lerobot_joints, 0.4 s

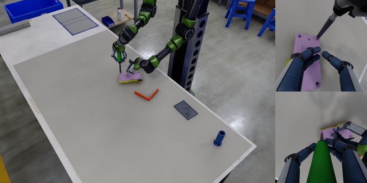R joints -27 13 80 -39 -80 -107, 547 -59 938, 1 -2 -100, -73 68 -2, 19, tips 0 -19 145, 12 17 146, -12 18 146. L joints -8 9 53 73 -80 24, 493 -20 843, 33 -61 -72, -59 -73 34, 4, tips 0 11 145, 12 -10 147, -12 -10 147. Torso joints 797. Base. Camera 1246 1074 1995, -42 -55 -73, -79 61 0
{"right_j1.pos": -27.4, "right_j2.pos": 12.9, "right_j3.pos": 79.9, "right_j4.pos": -39.2, "right_j5.pos": -80.0, "right_j6.pos": -107.2, "right_grip.pos": 15, "right_thumb_x.pos": 0.0, "right_thumb_y.pos": -18.8, "right_thumb_z.pos": 144.8, "right_index_x.pos": 11.5, "right_index_y.pos": 17.4, "right_index_z.pos": 145.6, "right_middle_x.pos": -11.5, "right_middle_y.pos": 18.1, "right_middle_z.pos": 145.9, "left_j1.pos": -8.0, "left_j2.pos": 9.2, "left_j3.pos": 52.8, "left_j4.pos": 73.0, "left_j5.pos": -80.4, "left_j6.pos": 23.9, "left_grip.pos": 3, "left_thumb_x.pos": 0.0, "left_thumb_y.pos": 10.9, "left_thumb_z.pos": 145.3, "left_index_x.pos": 11.5, "left_index_y.pos": -9.8, "left_index_z.pos": 146.9, "left_middle_x.pos": -11.5, "left_middle_y.pos": -9.7, "left_middle_z.pos": 146.7, "t1.pos": 796.8, "forward.pos": 0.0, "left.pos": 0.0, "turn_left.pos": 0.0}

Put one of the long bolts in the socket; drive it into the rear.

{"right_j1.pos": -27.4, "right_j2.pos": 12.8, "right_j3.pos": 79.5, "right_j4.pos": -39.3, "right_j5.pos": -79.5, "right_j6.pos": -106.8, "right_grip.pos": 4, "right_thumb_x.pos": 0.0, "right_thumb_y.pos": 9.2, "right_thumb_z.pos": 130.8, "right_index_x.pos": 11.5, "right_index_y.pos": -3.3, "right_index_z.pos": 137.4, "right_middle_x.pos": -11.5, "right_middle_y.pos": -5.8, "right_middle_z.pos": 135.1, "left_j1.pos": -8.0, "left_j2.pos": 9.2, "left_j3.pos": 52.8, "left_j4.pos": 73.0, "left_j5.pos": -80.5, "left_j6.pos": 23.8, "left_grip.pos": 3, "left_thumb_x.pos": 0.0, "left_thumb_y.pos": 11.0, "left_thumb_z.pos": 145.3, "left_index_x.pos": 11.5, "left_index_y.pos": -9.9, "left_index_z.pos": 146.9, "left_middle_x.pos": -11.5, "left_middle_y.pos": -9.5, "left_middle_z.pos": 146.1, "t1.pos": 796.9, "forward.pos": 0.0, "left.pos": -0.1, "turn_left.pos": 0.0}
